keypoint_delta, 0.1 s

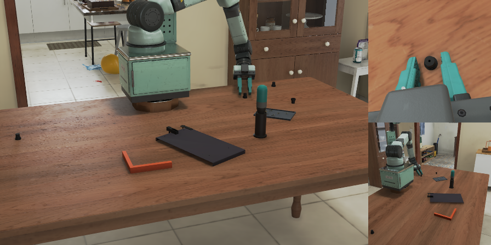R 263 659 2144, -2 71 -71, -100 0 2, 32. Camera 685, 0 35 94, 100 1 0

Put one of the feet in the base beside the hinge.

R500504499468500500532500498
